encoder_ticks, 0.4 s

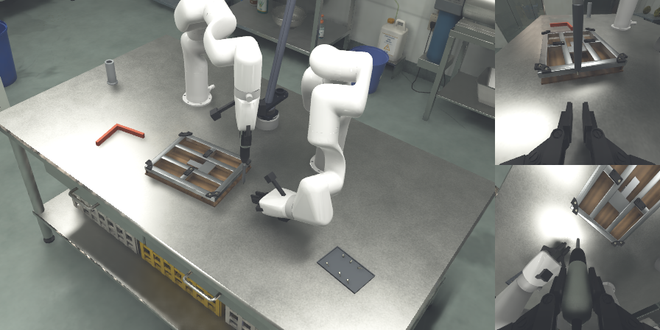R joints 54 35 6 60 -4 84 104, 401 207 1038, 1 1 -100, -70 -72 -1, 31. L joints -11 25 -13 133 58 82 -162, 408 282 819, -8 -91 -41, -100 8 0, 14. Camera 1370 960 1989, -60 -46 -66, -63 78 3
2661,2446,2119,2736,2008,3006,3227,31,1923,2332,1899,3562,2713,2978,201,14

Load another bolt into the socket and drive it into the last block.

2644,2406,2117,2791,2012,2990,3211,0,1927,2318,1882,3555,2679,2977,270,11
